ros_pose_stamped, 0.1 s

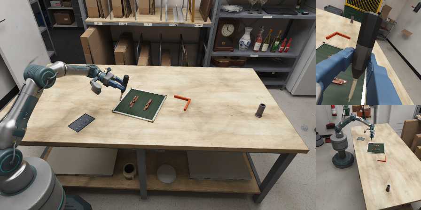R 587 -458 193, -33 -90 -30, -94 32 8, 33. Base. Camera -473 -708 926, 77 2 -63, 3 -100 1
pose: {position: {x: 0.5866, y: -0.4579, z: 0.1933}, orientation: {x: 0.486, y: -0.642, z: 0.318, w: 0.500}}
gripper: {position: 0.0327}
base: {forward: 0.0000, left: 0.0000, turn_left: 0.000}

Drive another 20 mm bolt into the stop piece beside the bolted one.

pose: {position: {x: 0.6170, y: -0.4772, z: 0.1998}, orientation: {x: 0.470, y: -0.597, z: 0.382, w: 0.526}}
gripper: {position: 0.0006}
base: {forward: 0.0000, left: -0.0001, turn_left: 0.000}
